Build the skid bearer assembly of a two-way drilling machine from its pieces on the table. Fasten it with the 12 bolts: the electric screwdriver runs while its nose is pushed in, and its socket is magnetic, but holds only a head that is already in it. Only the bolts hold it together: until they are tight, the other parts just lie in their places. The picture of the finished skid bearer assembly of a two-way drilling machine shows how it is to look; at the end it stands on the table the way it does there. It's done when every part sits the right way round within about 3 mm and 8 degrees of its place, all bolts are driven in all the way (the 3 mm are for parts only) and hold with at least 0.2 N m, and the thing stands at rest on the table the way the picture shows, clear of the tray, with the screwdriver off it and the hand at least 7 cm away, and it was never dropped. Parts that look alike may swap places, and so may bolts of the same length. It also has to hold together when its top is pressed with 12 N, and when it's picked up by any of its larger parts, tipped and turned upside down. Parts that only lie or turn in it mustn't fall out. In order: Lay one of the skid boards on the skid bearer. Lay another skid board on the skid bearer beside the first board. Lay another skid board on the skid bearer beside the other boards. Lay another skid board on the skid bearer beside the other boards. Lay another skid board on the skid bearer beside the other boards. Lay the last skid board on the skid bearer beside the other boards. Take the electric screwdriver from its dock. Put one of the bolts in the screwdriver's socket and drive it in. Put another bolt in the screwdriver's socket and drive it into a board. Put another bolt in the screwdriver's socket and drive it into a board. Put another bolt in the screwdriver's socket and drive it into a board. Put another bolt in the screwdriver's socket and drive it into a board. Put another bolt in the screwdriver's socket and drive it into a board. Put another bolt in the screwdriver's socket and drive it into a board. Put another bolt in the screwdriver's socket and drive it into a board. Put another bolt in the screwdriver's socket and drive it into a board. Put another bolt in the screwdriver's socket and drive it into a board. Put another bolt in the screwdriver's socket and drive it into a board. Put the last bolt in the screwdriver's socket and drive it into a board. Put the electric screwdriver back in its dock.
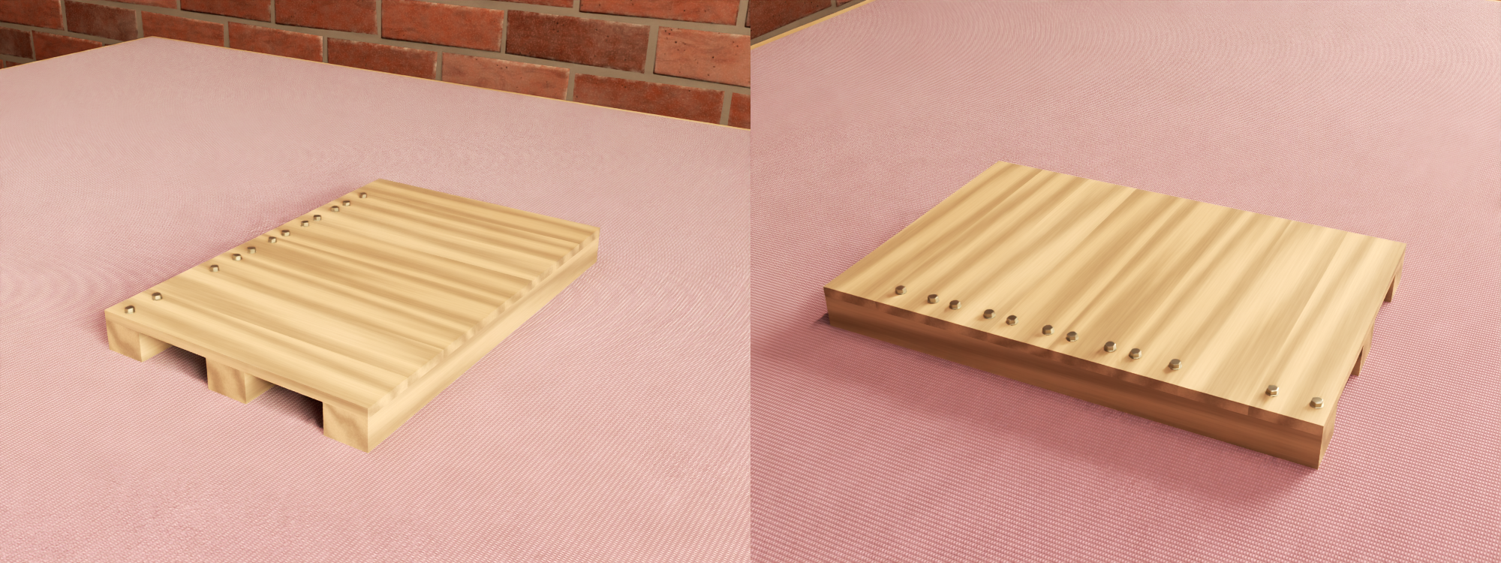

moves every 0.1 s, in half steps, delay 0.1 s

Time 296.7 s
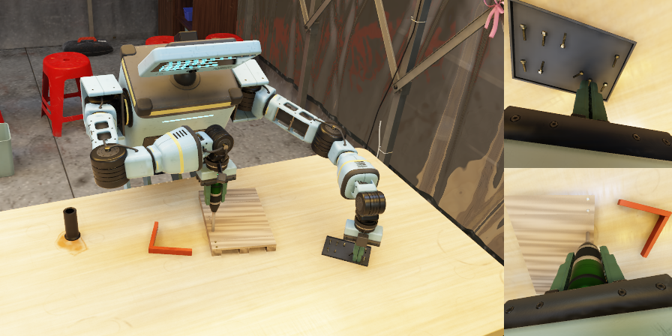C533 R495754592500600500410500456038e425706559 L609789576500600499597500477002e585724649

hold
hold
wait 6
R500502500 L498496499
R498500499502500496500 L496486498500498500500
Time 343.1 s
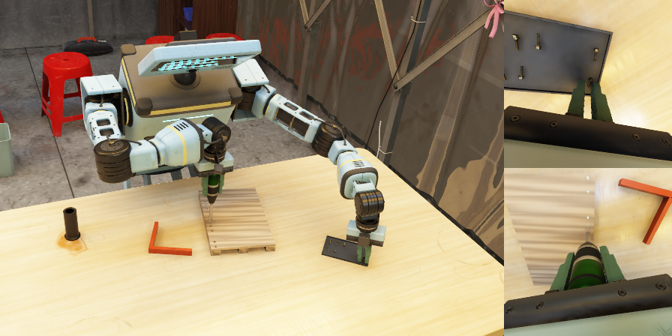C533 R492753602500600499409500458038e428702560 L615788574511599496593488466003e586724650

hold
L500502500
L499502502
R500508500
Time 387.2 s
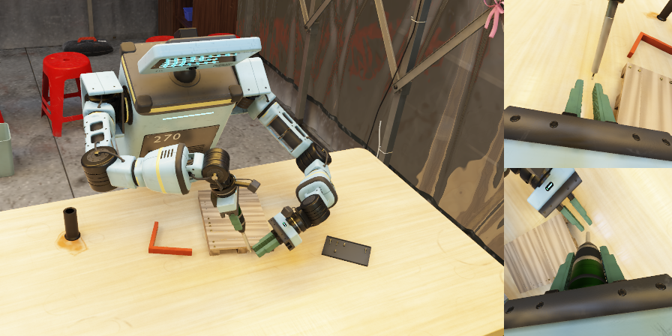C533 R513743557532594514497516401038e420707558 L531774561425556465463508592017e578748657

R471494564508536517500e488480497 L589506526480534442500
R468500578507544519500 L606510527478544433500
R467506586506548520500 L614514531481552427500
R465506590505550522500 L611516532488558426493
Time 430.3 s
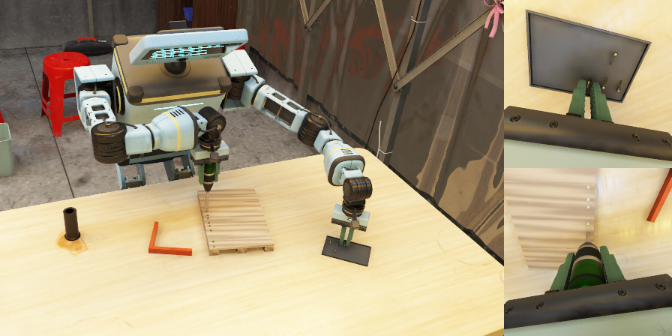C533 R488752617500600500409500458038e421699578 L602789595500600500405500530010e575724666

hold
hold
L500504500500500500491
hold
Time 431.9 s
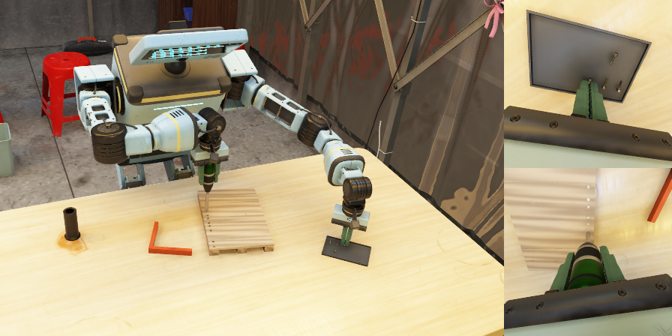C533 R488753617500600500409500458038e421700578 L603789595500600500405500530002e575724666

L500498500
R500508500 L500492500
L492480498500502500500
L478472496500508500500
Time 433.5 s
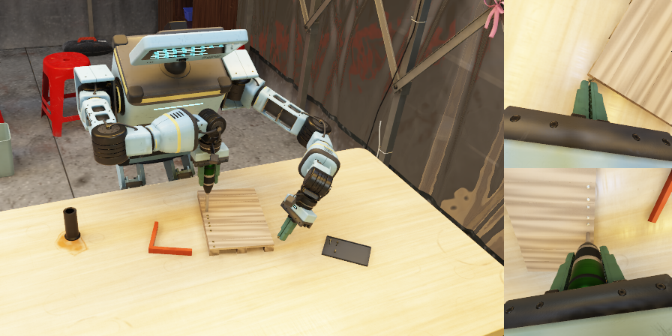C533 R488754617500600500409500458038e421700578 L542778582450583476453497588002e575735672

L394490477472506546500
L408490479479502541500
L430494485485500533500
L453496491490498522500
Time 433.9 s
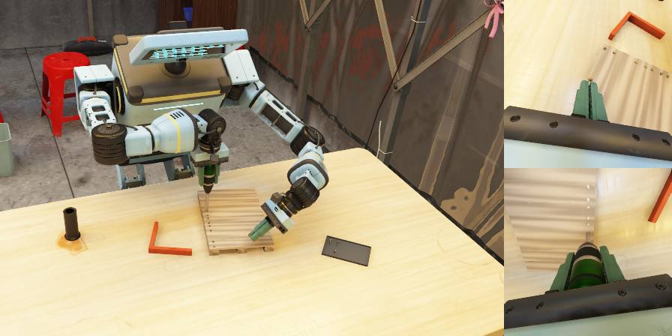C533 R488754617500600500409500458038e421701578 L523776578428560467458500591002e571743673

L476498495494498513500
L490500498
hold
hold
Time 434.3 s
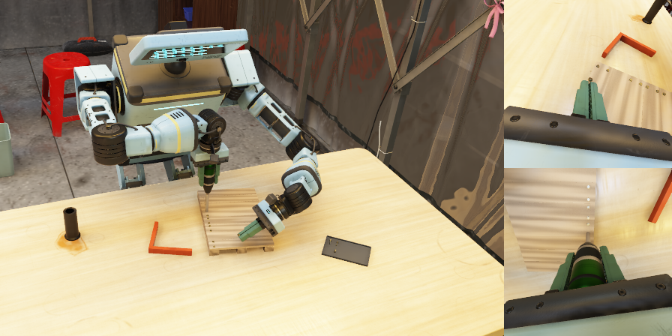C533 R488754617500600500410500457038e421701578 L516775577422550463457500590002e569748673

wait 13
R500506500
R500502500
R498500499502500496500
R491498496504500491500
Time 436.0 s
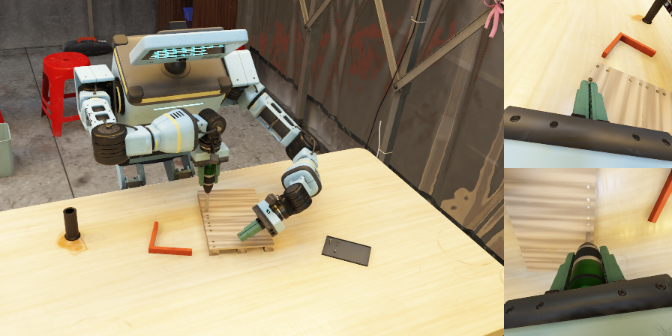C533 R488753617501600500409501458038e421700578 L516775577422550463457500590002e569748673

R482500492508500482500
R475502486512500475500
R472502485513500471500e406528478
R472504485513500471500
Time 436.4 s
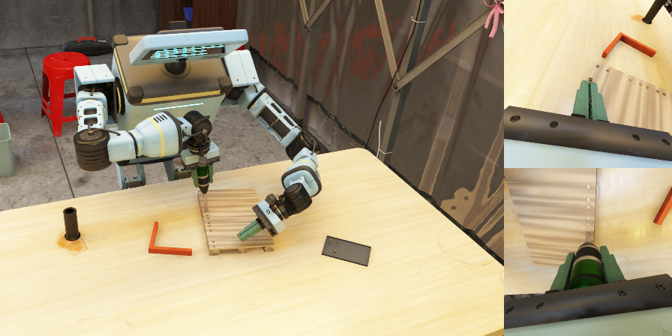C533 R484754615515599507411517458038e410704575 L516775576422550463457500590002e569748673

R474504486513500473500
R480500491509502480500
R487494494504500486500
R495488497
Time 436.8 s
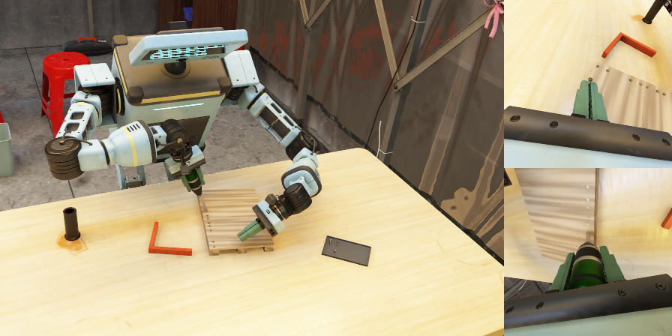C533 R479754612534593515416537460038e390711573 L516775576422550463457500590002e569748673

hold
R500496500502500501500 L500500500
hold
hold
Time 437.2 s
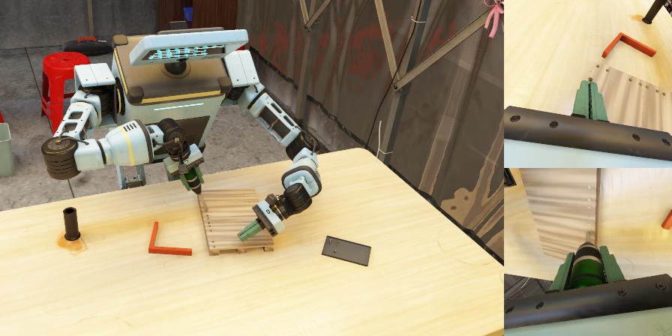C533 R479753612534593516416538461038e389711573 L516775576422550463457500590002e569748673

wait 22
R500494500
R501490498
R505482489
R514476475
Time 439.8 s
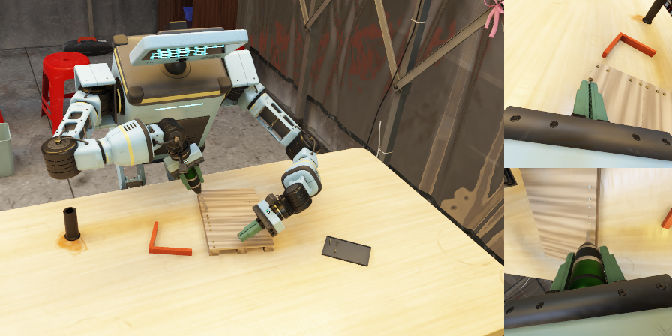C533 R479752611534593516416538461038e389710573 L516775576422550463457500590002e569748673

R524472458
R535472444e518482499
R545474433
R548476425
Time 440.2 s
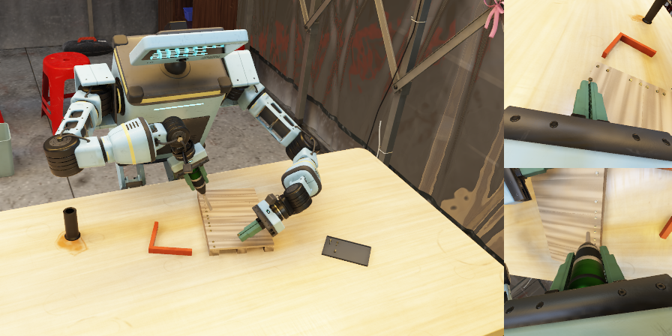C533 R484747603534593516416538461038e392708573 L516775576422551463457500590002e569748673

R549478423
R549478423
R548480425e544484505
R545482431
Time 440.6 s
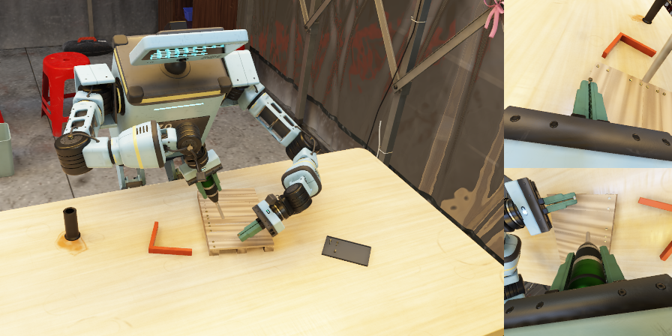C533 R494743587534593516416537461038e400706573 L516775576422551463457500590002e569748673

R538490438
R529498452
R521500468
R512504484
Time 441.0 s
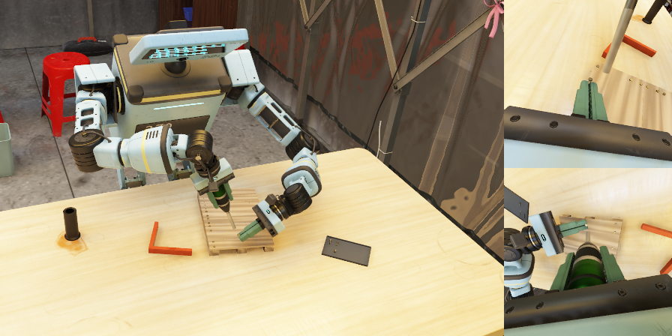C533 R503741573534593516416538461038e409705575 L516775576422550463457500590002e569747673

hold
hold
R498498499
hold
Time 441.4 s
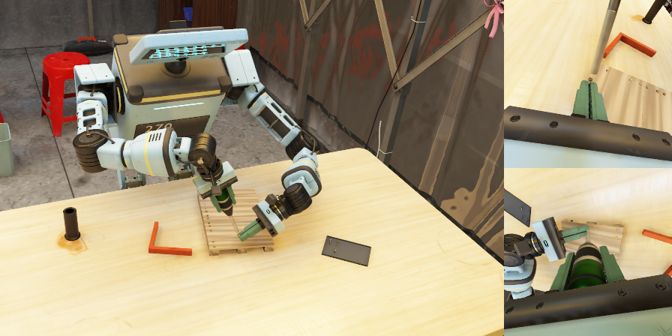C533 R504742571534593516416538461038e411705575 L516775576422550463457500590002e569747673

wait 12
R500498500
R503504499
R504510500
R504510500
R502506501 L500498500
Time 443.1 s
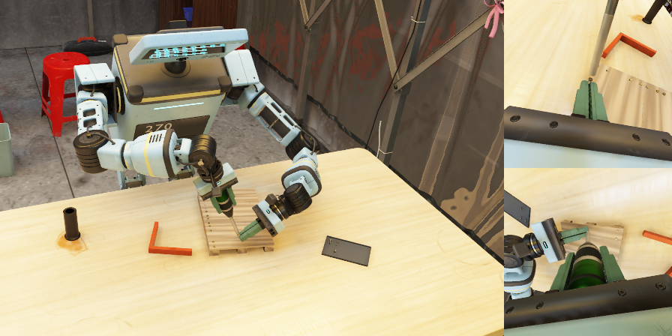C533 R505743571534593516416537461038e411706575 L516775576422550463457500590002e569747673

R501504503
R501504503
R501502503
hold
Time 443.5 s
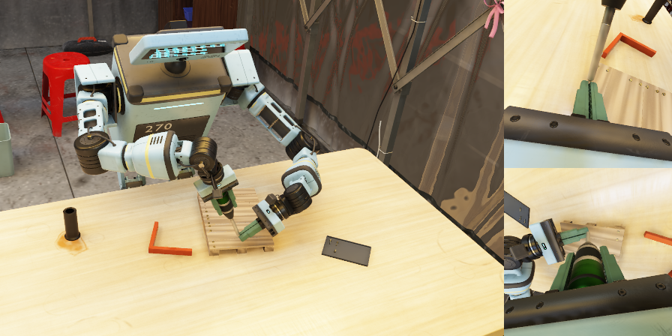C533 R505744571534593516416538461038e411707575 L516775576422551463457500590002e569747673

R501500503
R502498501
R501498498
R499500497
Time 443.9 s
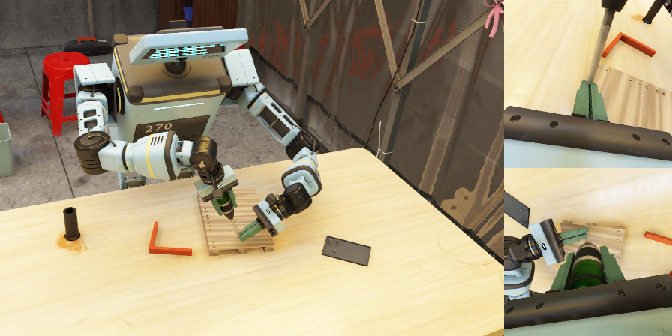C533 R505745571534593516416537461038e412707575 L516775576422551463457500590002e569747673

hold
R496500500496494498500
R499500502485462493500
R502500501472426489500e504498500
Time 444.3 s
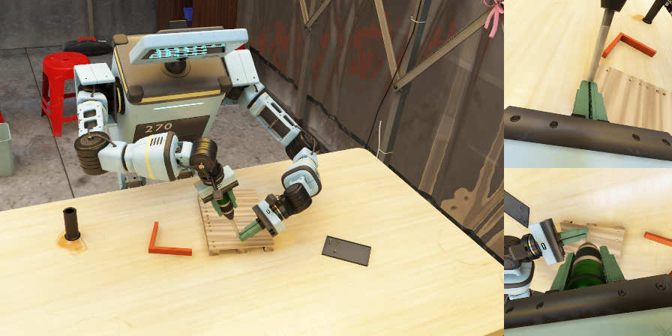C533 R505745571535592516417538459038e411707575 L516775576422551463457500590002e569747673

R504500502465408486500
R501500503466406484500
R499498502466406484500e502502501 L500496500
R499502502467412485500
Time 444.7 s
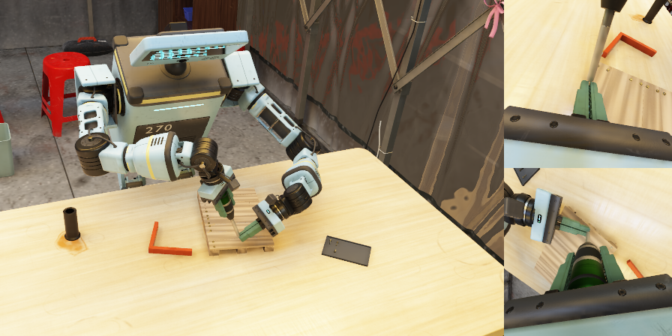C533 R505745571534593516471526408038e412708575 L516775576422551463457500590002e569748673

R499502502480446491500
R500502500493480497500
hold
hold
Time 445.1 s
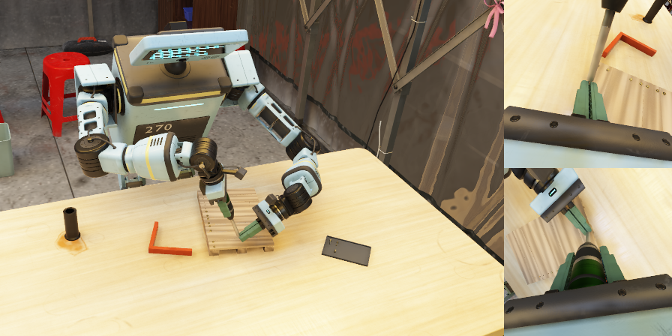C533 R505745571534593516505515401038e412709575 L516775576422551463457500590002e569748673

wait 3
R499496502
R497492501 L500498500499500502500
hold
R498496499
